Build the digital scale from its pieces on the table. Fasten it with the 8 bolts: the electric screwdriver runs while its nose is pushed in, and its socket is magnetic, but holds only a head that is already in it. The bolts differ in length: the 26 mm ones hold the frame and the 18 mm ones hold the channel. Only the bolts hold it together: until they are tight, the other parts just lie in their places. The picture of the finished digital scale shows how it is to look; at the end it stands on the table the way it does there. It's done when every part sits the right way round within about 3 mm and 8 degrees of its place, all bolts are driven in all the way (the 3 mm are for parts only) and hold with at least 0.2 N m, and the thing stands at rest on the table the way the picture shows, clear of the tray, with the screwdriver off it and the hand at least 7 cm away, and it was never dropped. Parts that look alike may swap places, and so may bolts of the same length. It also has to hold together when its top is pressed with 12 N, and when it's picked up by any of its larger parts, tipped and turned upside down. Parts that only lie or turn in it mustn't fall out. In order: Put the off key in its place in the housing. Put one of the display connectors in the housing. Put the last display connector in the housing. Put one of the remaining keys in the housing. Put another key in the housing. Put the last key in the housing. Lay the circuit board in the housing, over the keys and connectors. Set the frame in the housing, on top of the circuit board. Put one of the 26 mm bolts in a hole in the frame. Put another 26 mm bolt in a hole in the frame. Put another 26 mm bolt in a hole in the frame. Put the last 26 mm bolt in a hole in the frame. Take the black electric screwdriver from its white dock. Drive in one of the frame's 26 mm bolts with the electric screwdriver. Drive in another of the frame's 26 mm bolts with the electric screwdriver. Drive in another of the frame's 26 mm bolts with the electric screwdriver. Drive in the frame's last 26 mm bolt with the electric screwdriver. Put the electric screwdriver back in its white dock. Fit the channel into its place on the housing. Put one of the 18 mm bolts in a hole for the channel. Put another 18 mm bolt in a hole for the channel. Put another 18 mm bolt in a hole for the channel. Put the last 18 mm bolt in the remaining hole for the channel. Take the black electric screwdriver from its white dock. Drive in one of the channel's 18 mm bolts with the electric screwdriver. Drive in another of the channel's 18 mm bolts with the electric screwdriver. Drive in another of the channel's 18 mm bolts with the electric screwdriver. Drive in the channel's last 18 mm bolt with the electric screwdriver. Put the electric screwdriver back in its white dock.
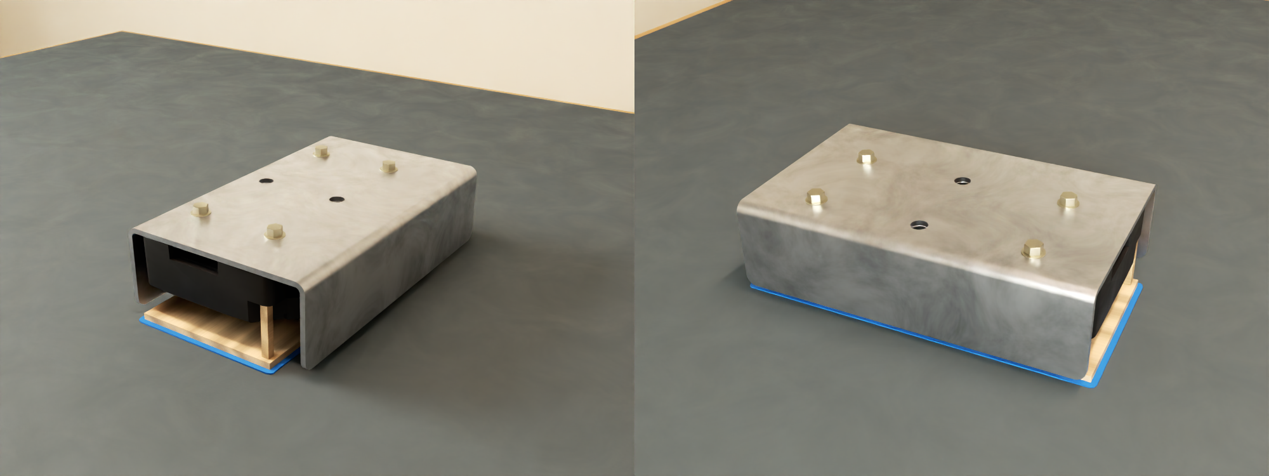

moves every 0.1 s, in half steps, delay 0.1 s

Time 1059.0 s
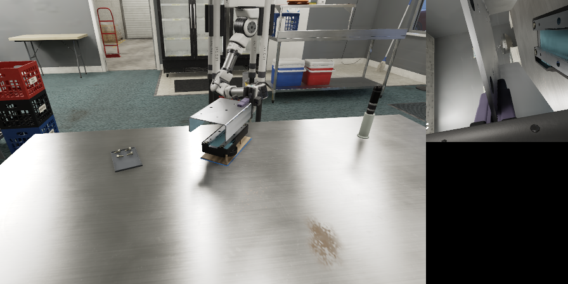C528 R527589482452500412496600501004e512605611

B500516500
B500513500
B500510500
B500506500
hold
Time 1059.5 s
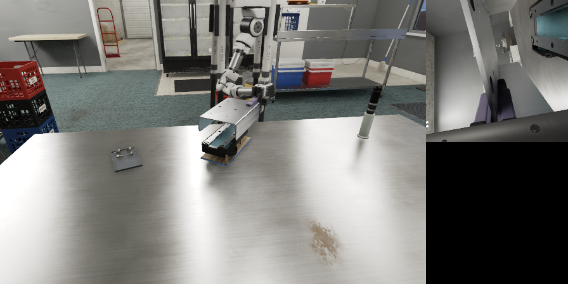C528 R534589482452499412496600501004e519605611

hold
hold
hold
hold
hold
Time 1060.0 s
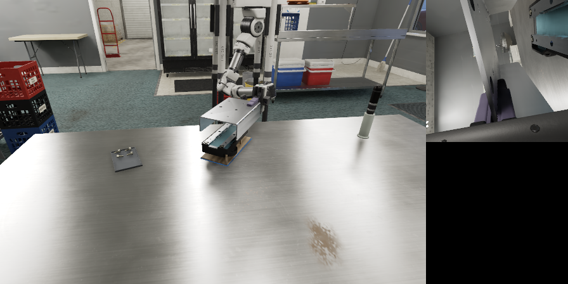C528 R534589482452499412496600501004e519605611

hold
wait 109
R498502501
R496516500
R494532501498502501500
R494540501
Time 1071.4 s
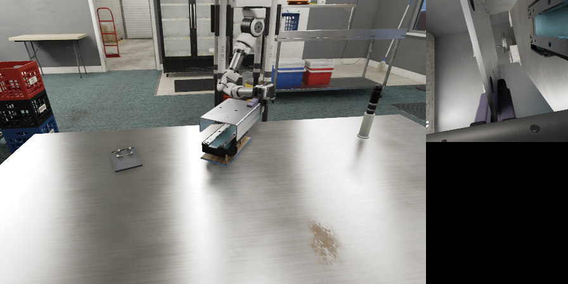C528 R534591482452499412496600501004e519606613

R495542503
R498542501
R501542502
R503542501
R501538502
